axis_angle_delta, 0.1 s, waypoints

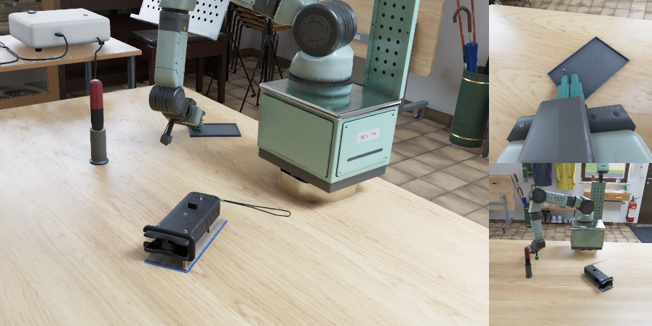R 53 -437 781, -71 -39 -59, -48 88 0, 6. Camera 1019 914 1405, -59 -70 -40, -78 63 6

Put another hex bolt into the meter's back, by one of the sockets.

position: 0.0 0.0 0.4; rotation: 0.35 -0.94 -0.03 0.2; gripper: 0.0
